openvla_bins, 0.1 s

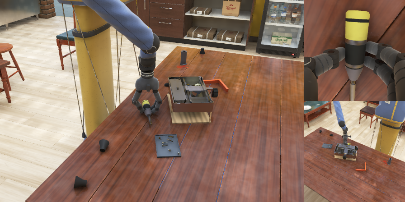R -24 38 1444, -1 86 50, 99 -6 12, 31, tips 0 -26 176, 15 27 178, -15 28 178. Base. Camera 757, 1 -87 -48

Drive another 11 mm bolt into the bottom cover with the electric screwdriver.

128 128 128 128 128 128 27 128 128 128 128 128 128 128 128 128 128 128 128
